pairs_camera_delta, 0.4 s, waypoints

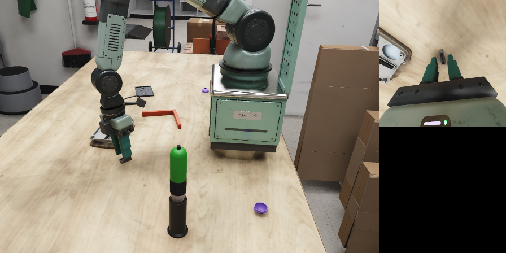R -200 75 962, 11 89 44, 71 24 -66, 26. Camera 563, 3 -88 -47

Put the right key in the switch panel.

position x=+0 y=+9 z=+5 rotation rx=-0.1 ry=+0.0 rz=+0.0
